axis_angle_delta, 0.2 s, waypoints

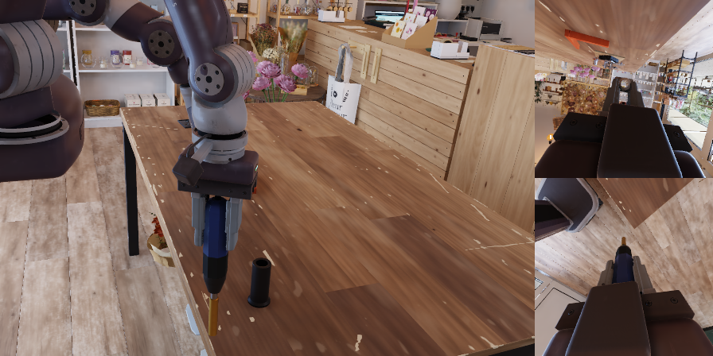R 299 -404 1071, 0 0 -100, 86 -50 0, 33. L 439 181 900, 10 87 -48, -99 12 1, 18. Base. Camera 119 -975 1426, 36 84 -40, 93 -37 7

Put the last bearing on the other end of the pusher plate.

right position: -0.2 -0.1 0.1; rotation: -0.33 -0.93 -0.19 0.2; gripper: 2.2
left position: -0.2 -0.1 0.1; rotation: 0.39 -0.85 -0.34 0.1; gripper: 0.0
base: 1.4 1.0 0.0
